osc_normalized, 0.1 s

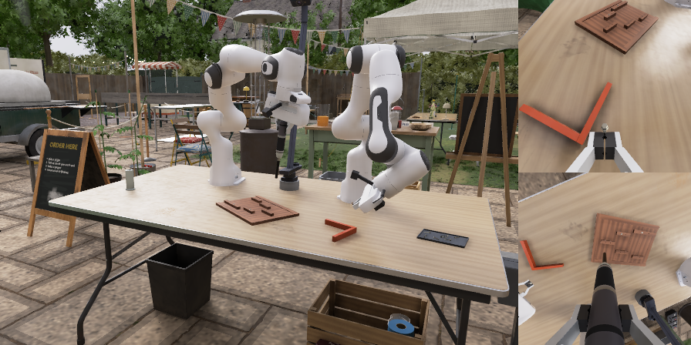R 465 162 357, -7 -16 -98, -37 -91 18, 30. L 439 442 95, 0 -76 -65, -99 -9 12, 2. Camera 1811 738 511, -87 -44 -21, -45 89 0

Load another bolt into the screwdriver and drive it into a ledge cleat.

[-0.027, 0.044, 0.008, 0.078, -0.032, 0.001, 1.00, 0.005, -0.147, 0.017, -0.108, -0.025, -0.010, 1.00]
